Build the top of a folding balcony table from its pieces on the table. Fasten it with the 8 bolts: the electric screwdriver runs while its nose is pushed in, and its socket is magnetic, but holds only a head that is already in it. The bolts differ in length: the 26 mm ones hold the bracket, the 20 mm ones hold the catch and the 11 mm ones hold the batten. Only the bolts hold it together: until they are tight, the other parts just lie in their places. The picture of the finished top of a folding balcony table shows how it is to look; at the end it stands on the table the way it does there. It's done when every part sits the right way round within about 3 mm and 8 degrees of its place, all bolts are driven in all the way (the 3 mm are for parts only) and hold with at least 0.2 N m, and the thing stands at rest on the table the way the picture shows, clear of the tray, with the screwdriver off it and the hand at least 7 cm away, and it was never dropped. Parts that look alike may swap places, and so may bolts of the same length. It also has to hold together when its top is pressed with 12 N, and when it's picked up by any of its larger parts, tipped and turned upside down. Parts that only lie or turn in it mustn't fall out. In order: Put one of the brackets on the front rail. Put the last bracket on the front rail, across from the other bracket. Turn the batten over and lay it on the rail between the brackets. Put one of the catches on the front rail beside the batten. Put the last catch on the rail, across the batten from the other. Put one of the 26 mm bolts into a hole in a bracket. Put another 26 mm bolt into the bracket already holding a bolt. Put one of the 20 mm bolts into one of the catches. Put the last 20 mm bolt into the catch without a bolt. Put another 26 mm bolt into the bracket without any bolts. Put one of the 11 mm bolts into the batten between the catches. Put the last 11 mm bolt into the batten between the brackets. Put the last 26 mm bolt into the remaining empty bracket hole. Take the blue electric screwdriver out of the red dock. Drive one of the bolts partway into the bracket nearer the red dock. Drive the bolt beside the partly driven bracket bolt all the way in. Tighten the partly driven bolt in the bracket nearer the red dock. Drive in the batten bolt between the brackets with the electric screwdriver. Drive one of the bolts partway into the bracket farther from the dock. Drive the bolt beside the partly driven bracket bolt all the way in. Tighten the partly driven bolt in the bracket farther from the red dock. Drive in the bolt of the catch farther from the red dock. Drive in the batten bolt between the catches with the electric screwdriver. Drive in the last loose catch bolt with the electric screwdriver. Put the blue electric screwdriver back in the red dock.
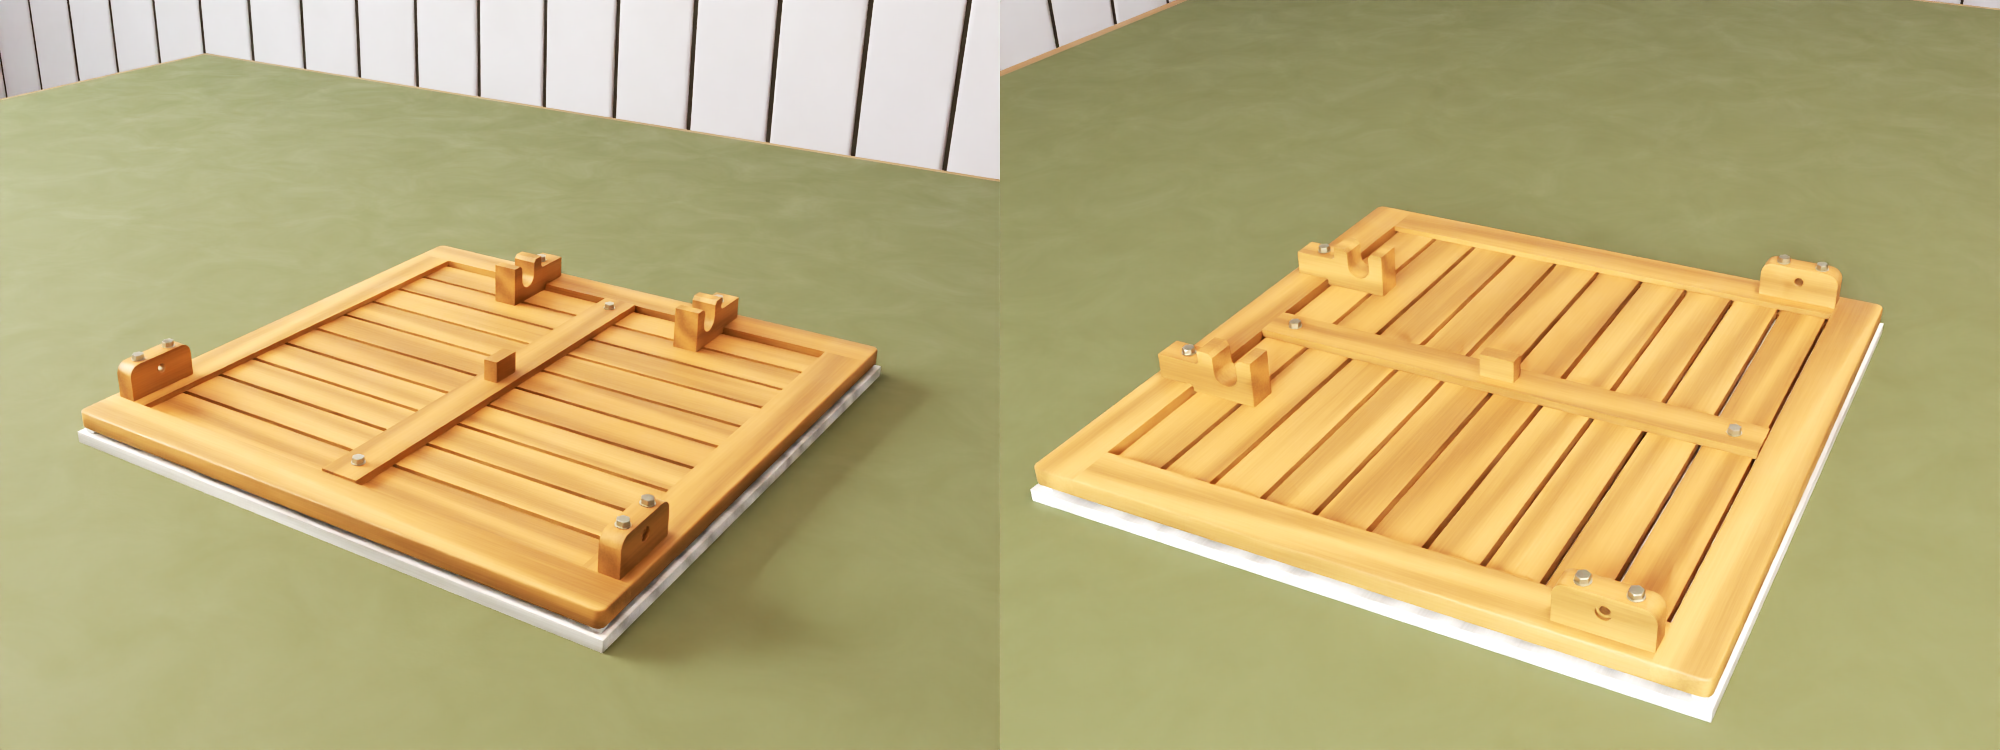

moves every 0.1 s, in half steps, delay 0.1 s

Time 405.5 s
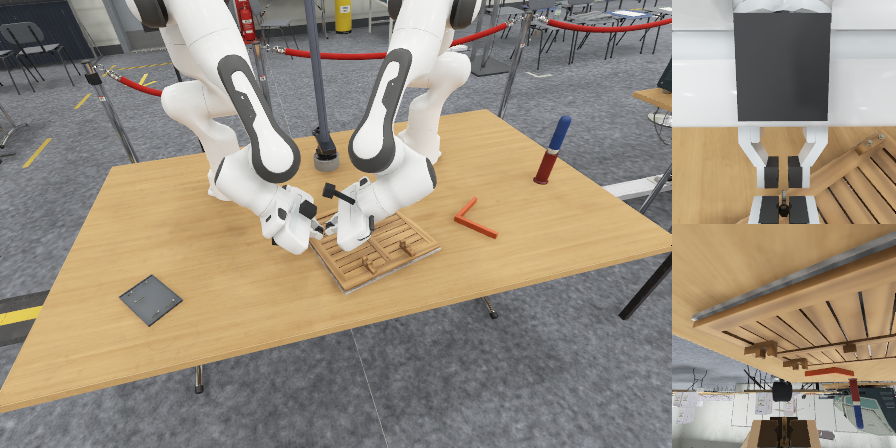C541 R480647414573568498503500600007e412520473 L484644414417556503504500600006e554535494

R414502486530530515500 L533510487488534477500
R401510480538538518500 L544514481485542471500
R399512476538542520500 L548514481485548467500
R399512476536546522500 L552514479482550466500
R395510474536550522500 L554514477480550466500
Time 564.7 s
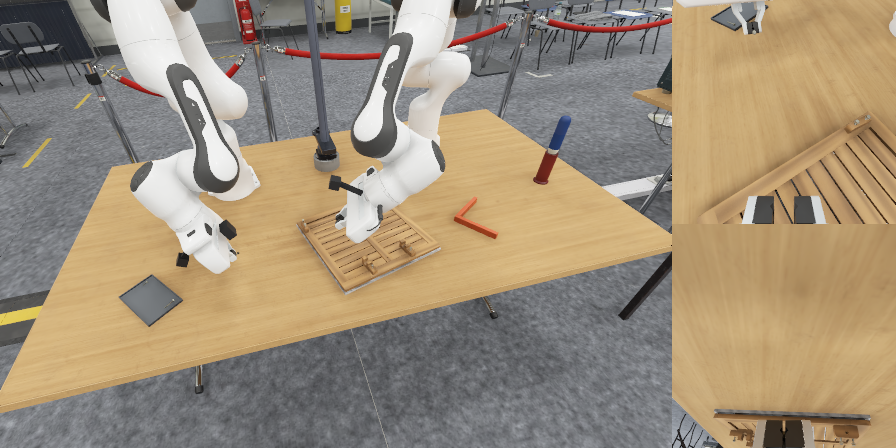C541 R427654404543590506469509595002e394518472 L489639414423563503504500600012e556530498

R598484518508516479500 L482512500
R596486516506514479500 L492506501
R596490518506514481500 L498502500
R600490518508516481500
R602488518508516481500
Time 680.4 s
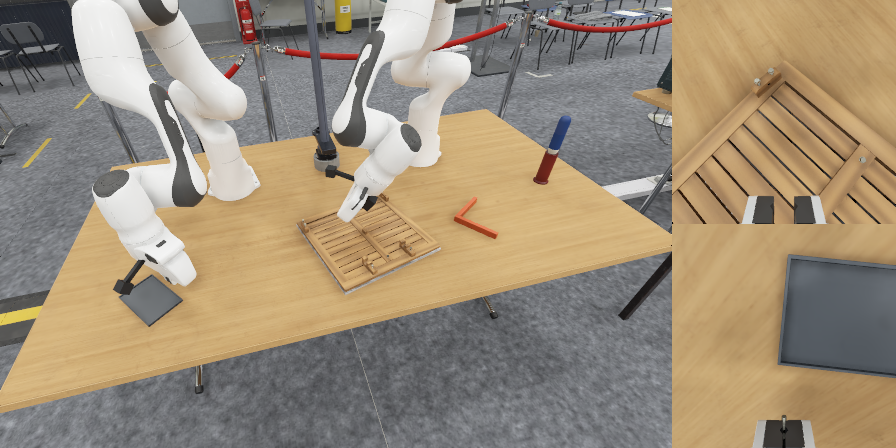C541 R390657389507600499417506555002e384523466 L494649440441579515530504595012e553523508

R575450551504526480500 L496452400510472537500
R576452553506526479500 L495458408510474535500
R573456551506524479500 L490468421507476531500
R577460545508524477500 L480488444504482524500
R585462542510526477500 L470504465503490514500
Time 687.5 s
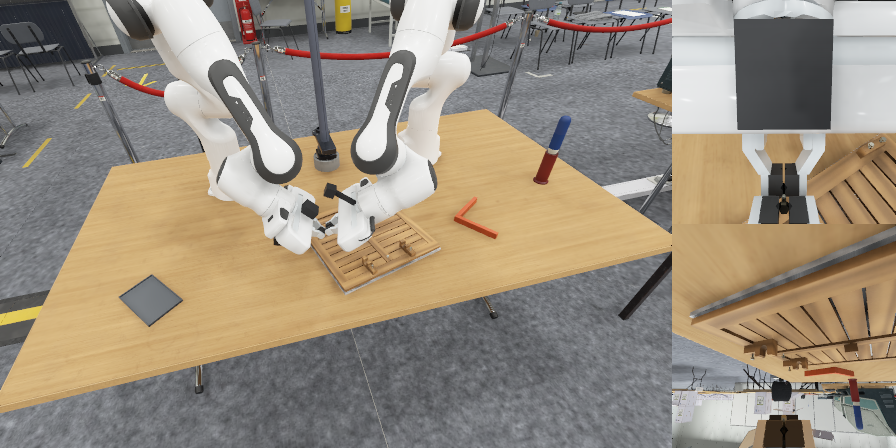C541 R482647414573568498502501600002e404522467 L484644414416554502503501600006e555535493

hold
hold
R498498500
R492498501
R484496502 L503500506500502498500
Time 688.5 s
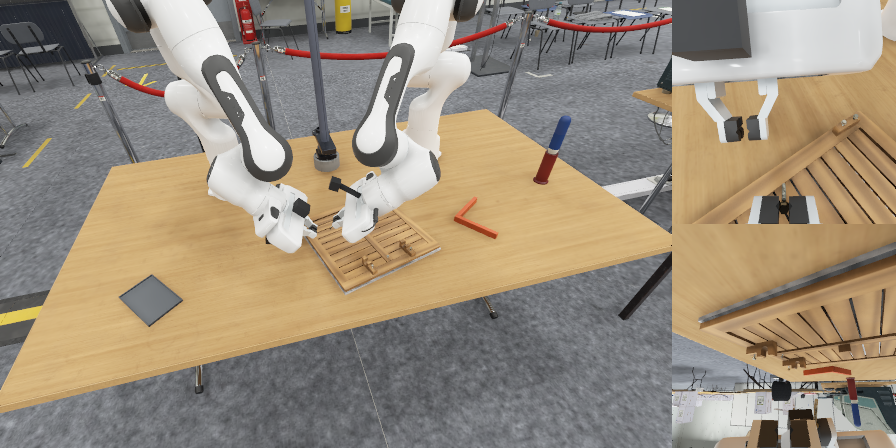C541 R476646414574568498502500600007e403520470 L490644423421561507511503599006e556531497

L563504586491524473500
L563506588491526473500
L559506587493526473500
R500500500 L557506583493524473500
L557506583493524475500
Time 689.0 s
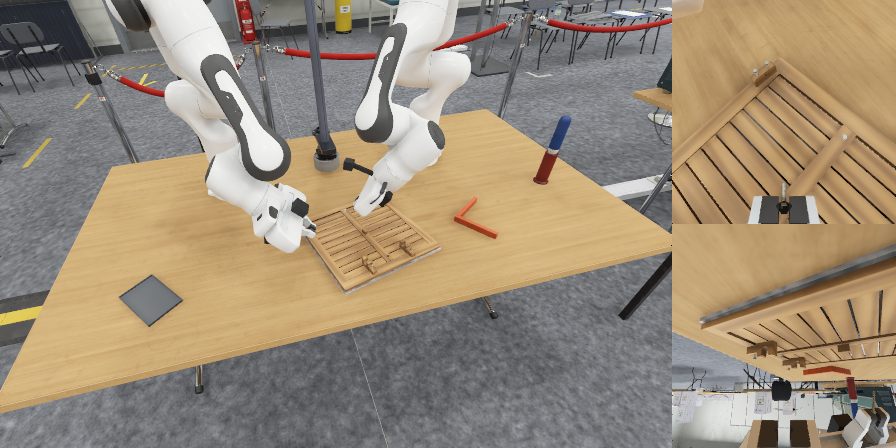C541 R476646414574568498502500600007e403520471 L505646445439578516533506594006e558520511

L561506584493524475500
L563506588493524473500
L563506588493524473500
L559512583493524475500
L549522571494520479500
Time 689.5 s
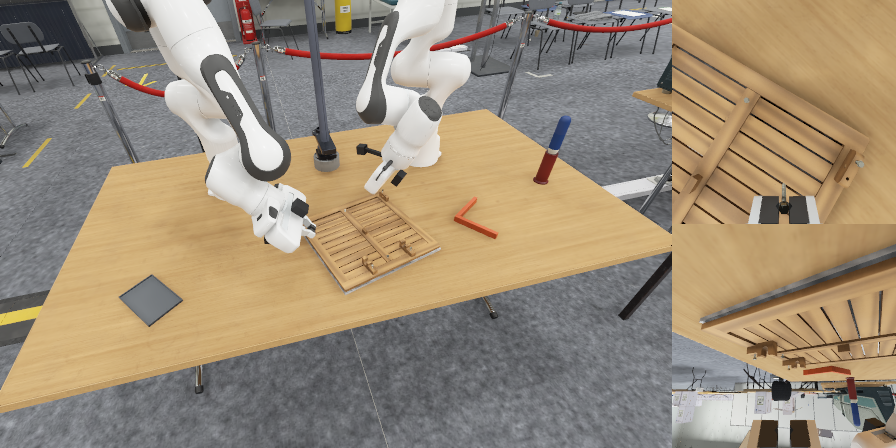C541 R476646414574568498502500600007e403520471 L521647467462590520553504585006e562513528

L538532557496514484500
L526540538499506490500
L516540520
L509532513
L505520506
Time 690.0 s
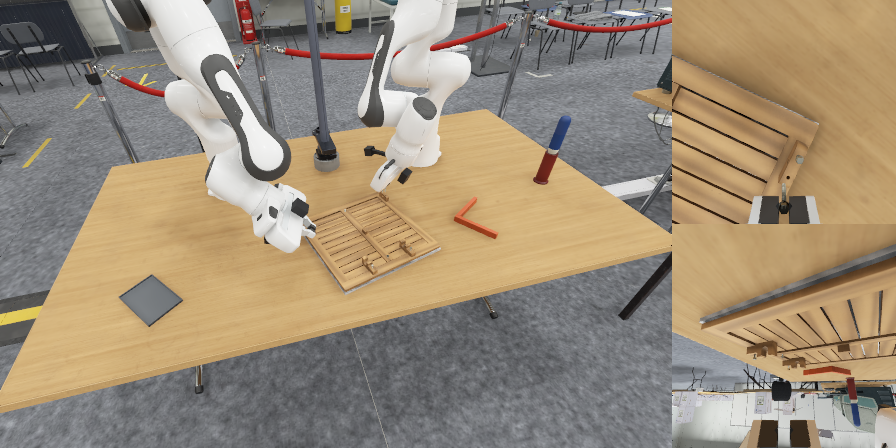C541 R476646414574568498502500600007e403520471 L529656477472594520559500580006e561513530

hold
R500500500 L500502500
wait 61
L500502500
L502504498498500498500
L502504498
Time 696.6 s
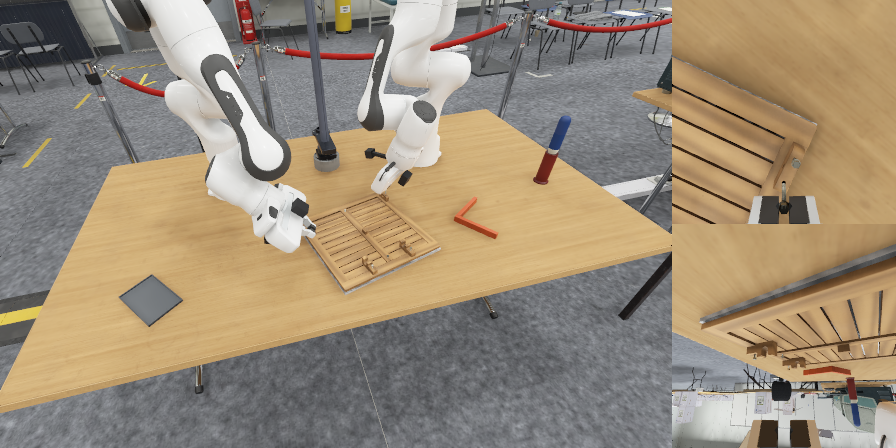C541 R476646414574568498502500600007e403520471 L529658478472594520559500580006e561513527

L500506500
L498506500500500498500
L498506500
hold
L500504500
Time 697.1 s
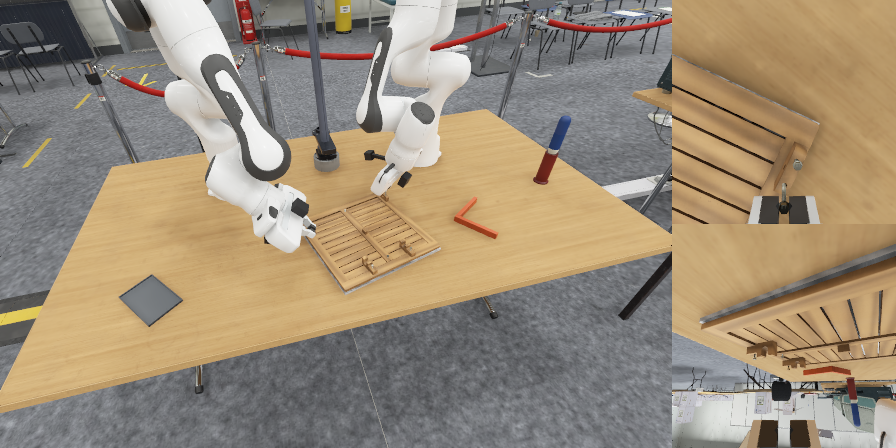C541 R476646414574568498502500600007e403520471 L529659478474595520559500580006e560514526

L502508500
L500500500
hold
hold
hold
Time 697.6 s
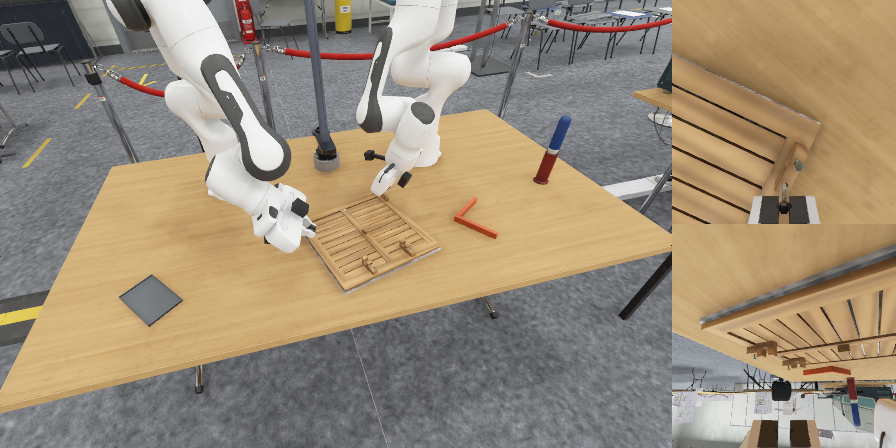C541 R476646414574568498502500600007e403520471 L529659478474594519559500580006e560514526

hold
hold
hold
hold
hold
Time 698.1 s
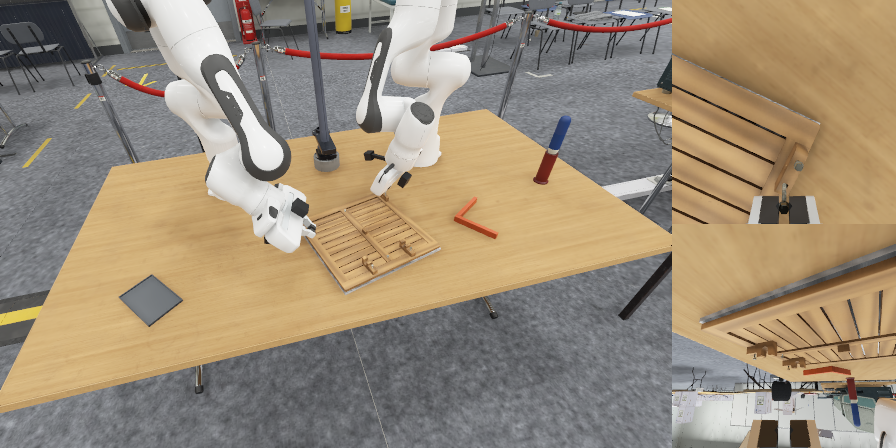C541 R476646414574568498502500600007e403520471 L529659478474594520559500580006e560514526

hold
hold
hold
hold
hold
hold
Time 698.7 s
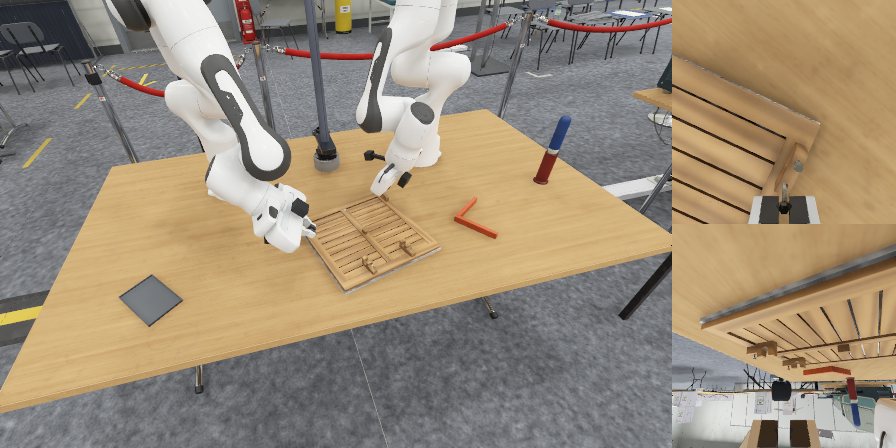C541 R476646414574568498502500600007e403520471 L529659478474594520559500580006e560514526

hold
hold
hold
hold
hold
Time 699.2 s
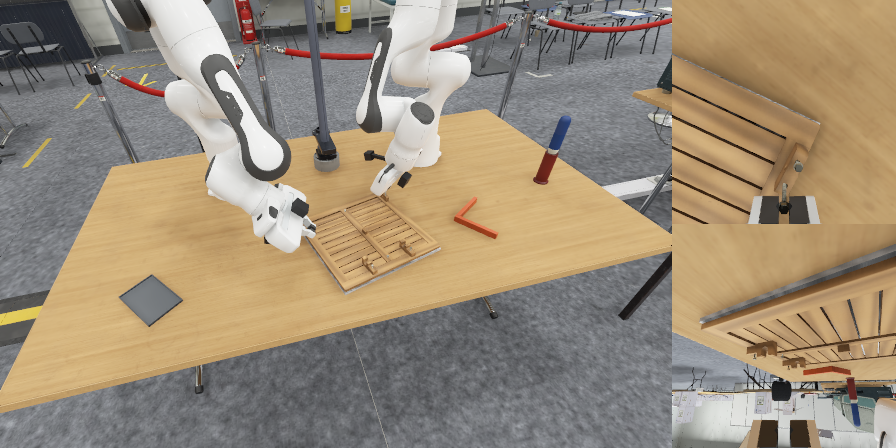C541 R476646414574568498502500600007e403520471 L529659478474594520559500580006e560514526

hold
hold
hold
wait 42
L502502500
hold
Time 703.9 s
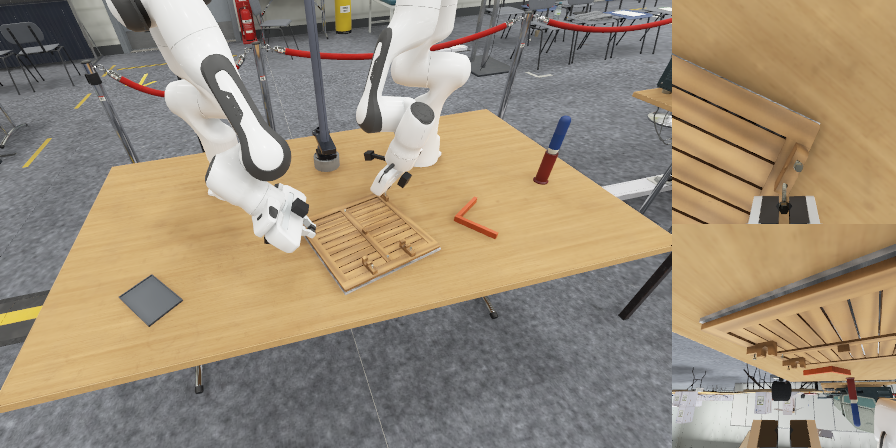C541 R476646414574568498502500600007e403520471 L529659478474594520559500580006e560514526

L502504502
L500506502
L498510500
L498512500
L500512500
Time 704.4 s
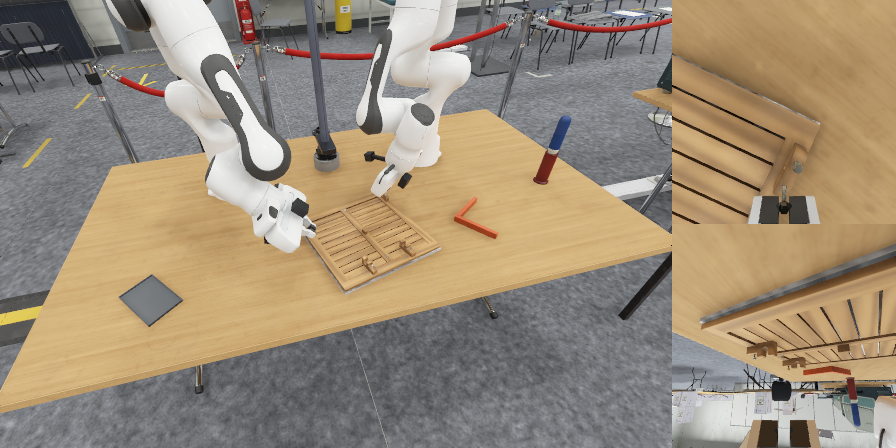C541 R476646414574568498502500600007e403520471 L529661478474594520559500580006e559515524

L500510500
L500510500
L500508500
L500506500
L500504500
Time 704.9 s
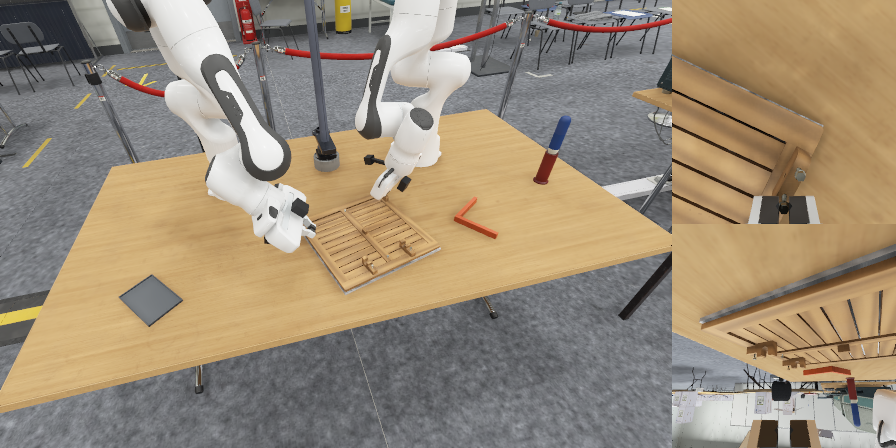C541 R476646414574568498502500600007e403520471 L529663478474594520559500580006e558516521

L502504500
hold
hold
hold
hold
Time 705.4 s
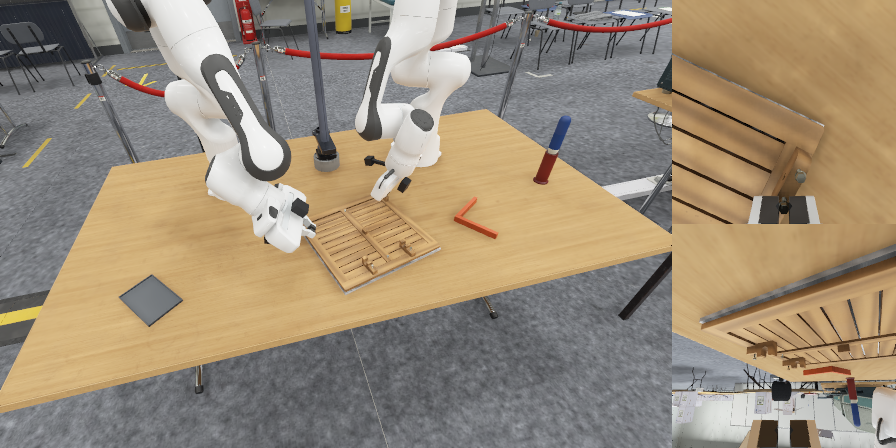C541 R476646414574568498502500600007e403520471 L529664478474594520559500580006e558516520

hold
hold
hold
hold
hold
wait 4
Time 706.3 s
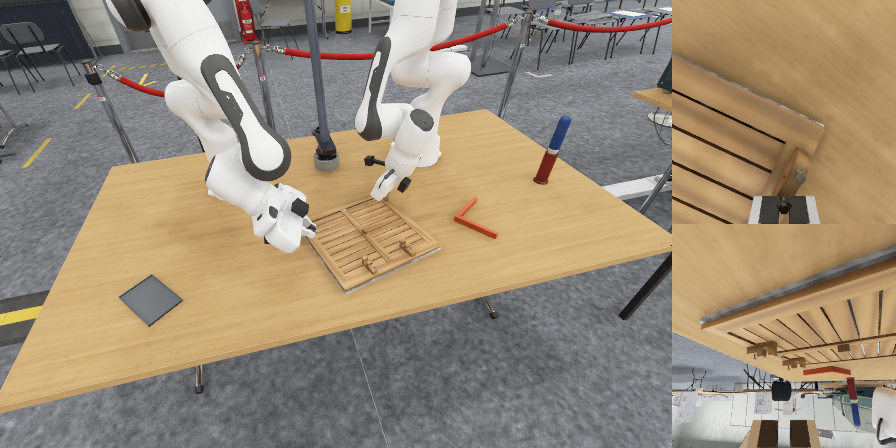C541 R476646414574568498502500600007e403520471 L529664478474594520559500580006e558516520

hold
hold
hold
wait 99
L500502500500500500514
L500502500500500500506
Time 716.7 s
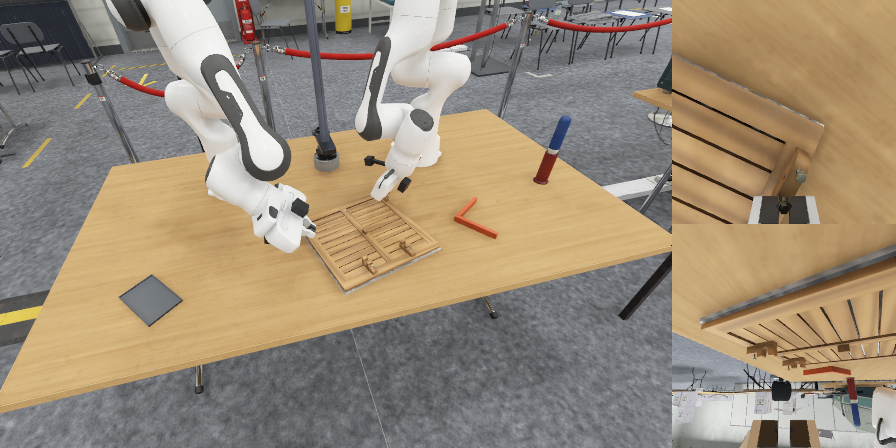C541 R476646414574568498502500600007e403520471 L529664478474594520559500580006e558516520

hold
hold
R502498500 L500498498
R506490495 L500492500
R509480491502502500493 L500482500
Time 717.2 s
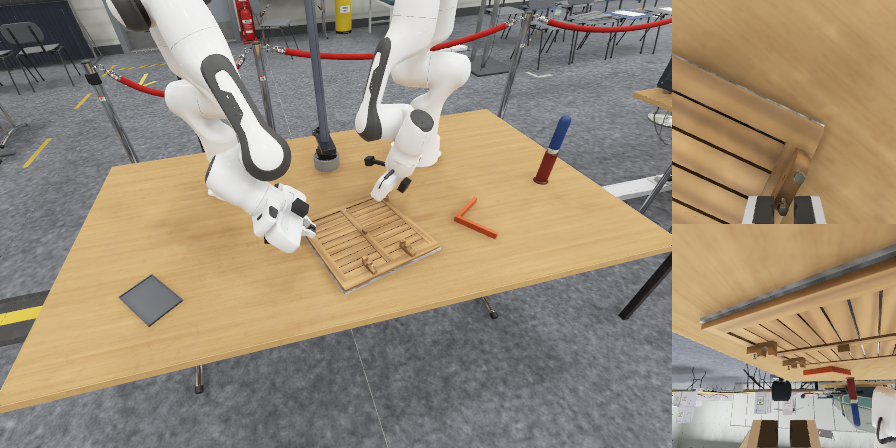C541 R476646414574568498502500600007e403519471 L529664478474594520559500580012e558516520

R515468488508506501500 L504468500498502500500
R517464486518512500500 L514456497498508500500
R517472484532522501500 L537448492494518501500
R513488485546532501500 L559446490490528501540
R513498489555538503500 L579448488486536501540
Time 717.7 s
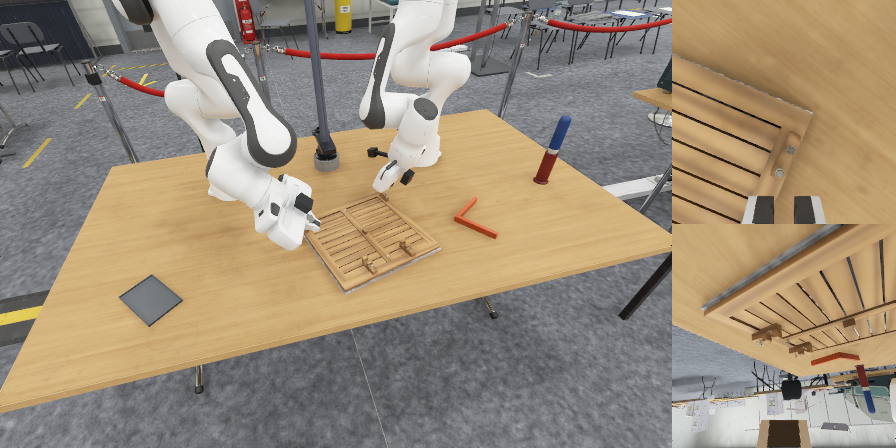C541 R479639411573568500512487598000e404518475 L533655477475595519564502577012e562512531

R513500489559542502500 L589452485486542501540
R513500489557542504500 L595454484486544499528
R511500489555540505500 L597456486486544499500
R513498491557540506500 L594458493488542499500
R511500491559542508500 L590458497488542499500
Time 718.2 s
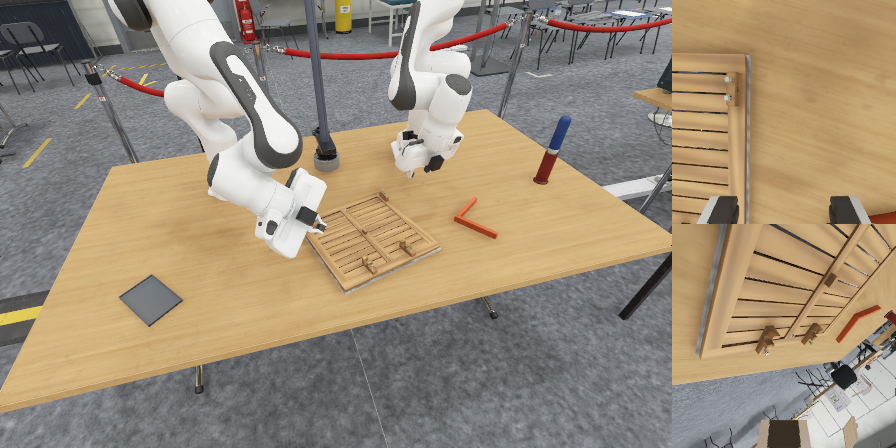C541 R483639408573568508545443569000e404520470 L556643473480597514588511547056e571510549

R513500491557542508500 L593456501488544497500
R513502489555540509500 L597454504488546497500
R513498487555540511500 L598452510487548495500
R515498488557540510500 L596452516487548495500
R513498489556540513500 L595452521489548495500
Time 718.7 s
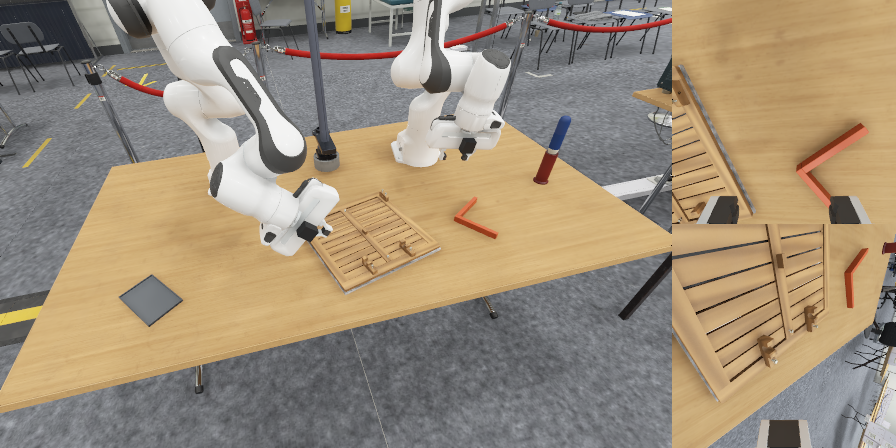C541 R486639405572567516566426512000e405522467 L580631474486599510599514506056e574511565

R511500491556540513500 L593452525491546495500
R511498489556540515500 L587454527491544495500
R511502489558540516500 L582456532493542495500
R511498489556538517500 L580456538493542493500
R511498489554538517500 L583456542493544493500
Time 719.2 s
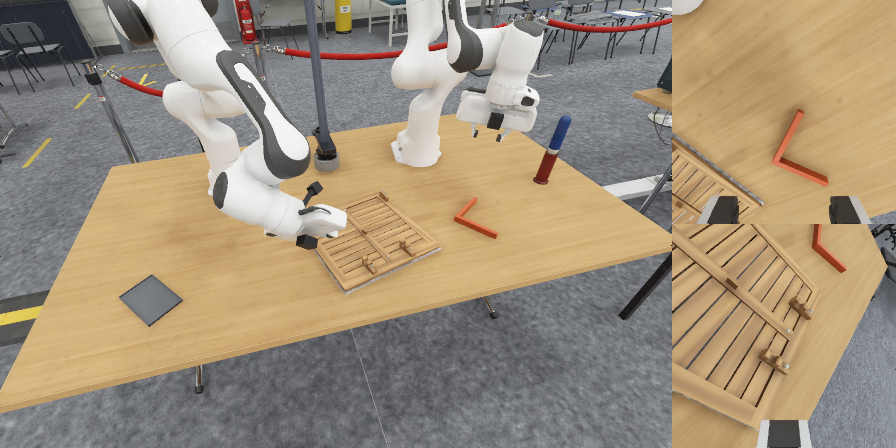C541 R489639402572566524567445451000e407525463 L603619481492600505593509464056e573516581

R513500489554540519500 L587456546493546493500
R513504489554538519500 L589458545495544492500
R515510488546532516500 L587464542497534494500
R513524487535524513500 L586474536498524496500
R515542488521514508500 L595488529500514496500
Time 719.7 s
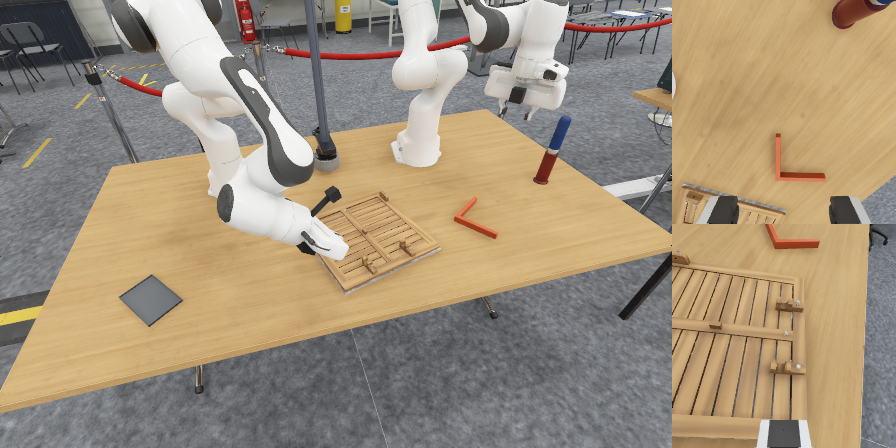C541 R492640400570564531548488413000e409528459 L625608492499600500573501432056e570522592

R511560489510508503500 L605498524e527480465
R508566495 L609504521
R504562498 L608504519
R500558500 L606506519
R500554500 L600508518500500498500
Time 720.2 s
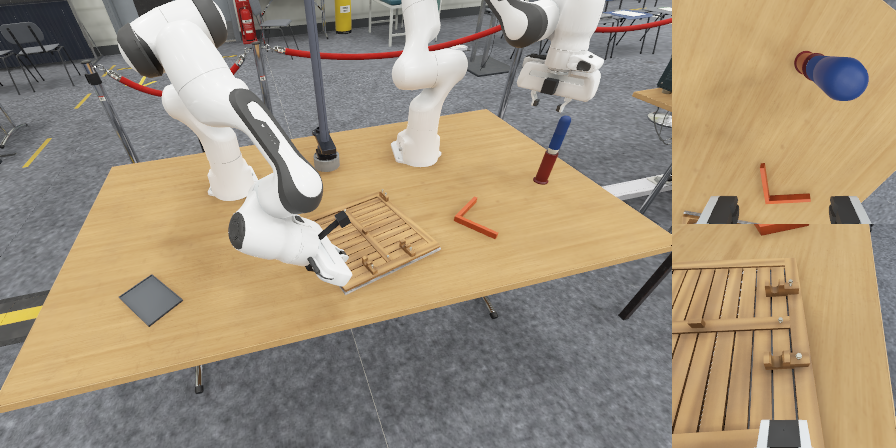C541 R495654398570563533542500409000e412538449 L651607499500600500568500427056e577518584

R500540500 L580516512
R502524498 L553522507
L526524501
R500504500 L510520499
hold
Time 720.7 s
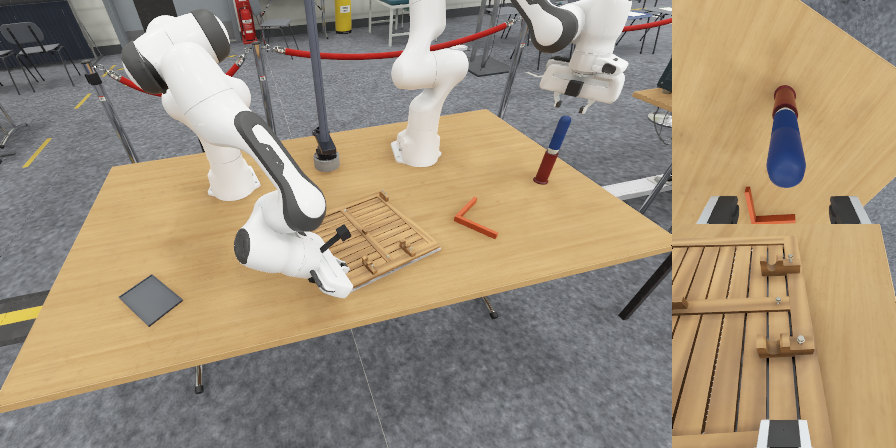C541 R495662397571563532542499409000e413543445 L669611502500600500568500427056e584514572

hold
hold
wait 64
L500502500
R500504498 L500506500
R502508498 L500512498
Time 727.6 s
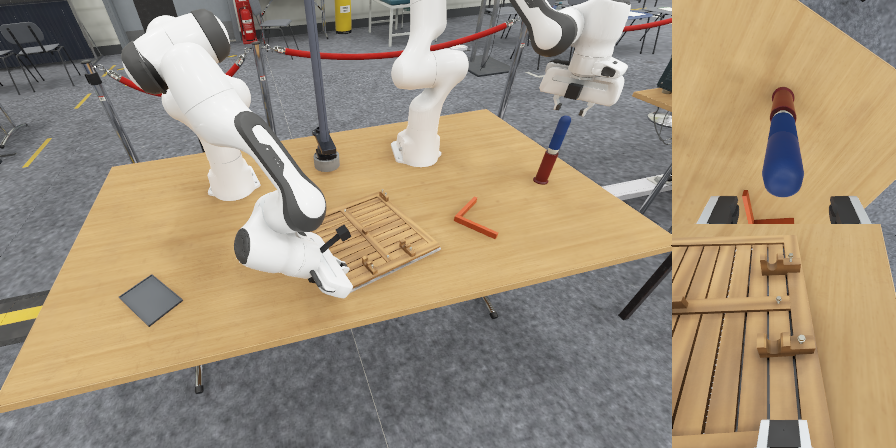C541 R495663397571563532542499409000e413543445 L669613502500600500568500427056e584514571

R502516500 L498524498
R504520502 L498536500
R502520500 L498544502
R502516500 L500544502
R500512500 L500536500
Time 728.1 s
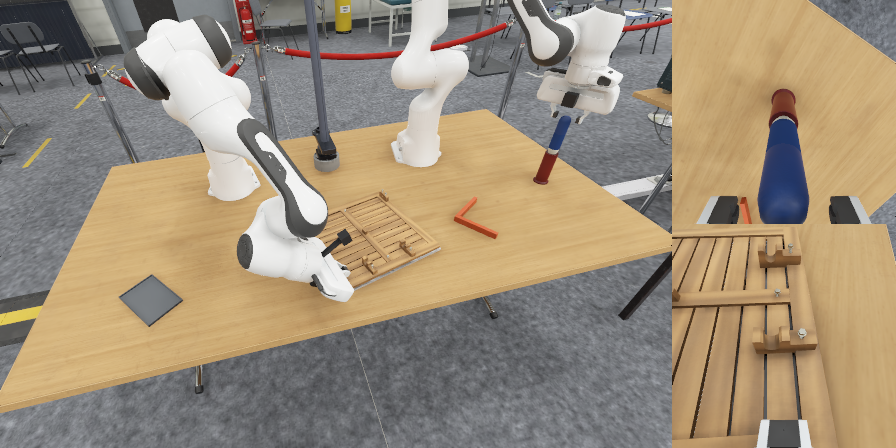C541 R495666397571563532542499409000e413546443 L669620501500600500568500427056e586513566

R500508500 L500526500
R500506498 L500516500
R500506500 L500510498
R500506502 L500506498
R500506502
